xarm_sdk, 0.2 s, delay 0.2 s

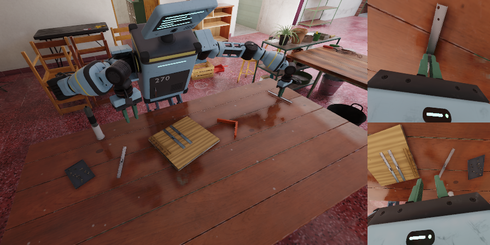R 441 -302 287, 0 0 -100, 26 -97 0, 30. L 325 795 28, 0 1 -100, 17 -99 0, 7. Base. Camera 1071 -325 766, -69 29 -66, 41 91 -3
right.set_servo_cartesian([440.6, -301.8, 287.2, -180.0, -0.3, 15.0])
right.set_gripper_position(233)
left.set_servo_cartesian([325.2, 795.4, 27.9, -179.7, -0.2, 9.6])
left.set_gripper_position(53)
base.move(0.0, 0.0, 0.0)

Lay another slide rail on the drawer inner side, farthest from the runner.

right.set_servo_cartesian([440.5, -302.1, 287.2, -179.9, -0.3, 15.0])
left.set_servo_cartesian([326.6, 758.5, 71.6, -180.0, -0.3, 1.4])
left.set_gripper_position(0)
base.move(-0.1, -0.1, 0.0)
